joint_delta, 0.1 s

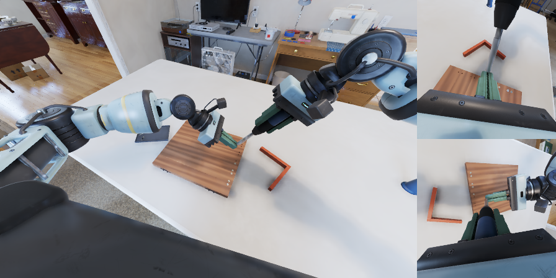R joints 126 37 -84 102 -71 71 -116, 511 -65 985, 0 49 -87, 0 87 49, 32. L joints 103 38 -81 101 106 -46 141, 510 8 876, 0 -79 -62, -100 0 0, 2. Torso joints 358. Base. Head 14 50. Camera 206 19 1254, 62 16 -77, 24 -97 0

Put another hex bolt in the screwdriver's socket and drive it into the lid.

R495499502496503498491468 L500500501500500501500499 B500500500 E500500
